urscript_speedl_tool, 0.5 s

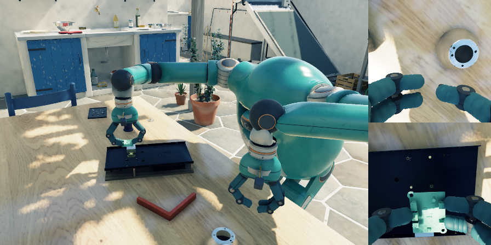R -199 489 939, 0 100 0, -98 0 -18, 33, tips 0 -27 130, 12 23 130, -12 23 130. L 173 458 561, 0 100 0, -95 0 32, 13, tips 0 16 130, 12 -14 131, -12 -15 131. Base. Camera 590, 1 39 92, 100 -1 0

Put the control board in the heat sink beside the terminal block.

speedl(in_tool([0.000, 0.000, 0.000, 0.00, 0.00, 0.00]), a=5) # right
rq_move(219) # right
set_thumb([0.000, 0.000, 0.000]) # right
set_index([0.000, 0.000, 0.000]) # right
set_middle([0.000, 0.000, 0.000]) # right
speedl(in_tool([0.000, 0.000, 0.000, 0.00, 0.00, 0.00]), a=5) # left
rq_move(229) # left
set_thumb([0.000, 0.000, 0.000]) # left
set_index([0.000, 0.000, 0.000]) # left
set_middle([0.000, 0.000, 0.000]) # left
set_base([0.002, 0.079, 0.000])
